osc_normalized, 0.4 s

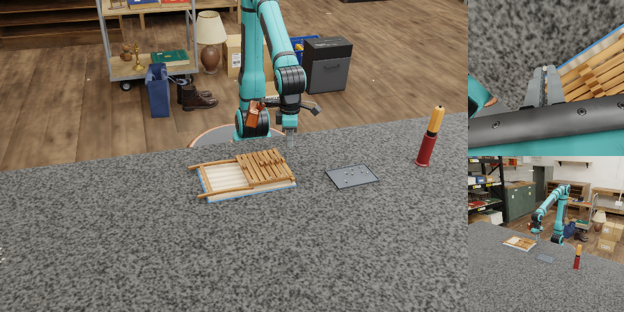R 492 -148 70, 5 5 -100, 77 -64 1, 6. Base. Camera 1378 -929 855, -69 43 -58, 53 85 0

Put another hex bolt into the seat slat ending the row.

[-0.138, -0.061, 0.020, 0.106, -0.164, -0.714, 1.00, 0.000, 0.000, 0.000]
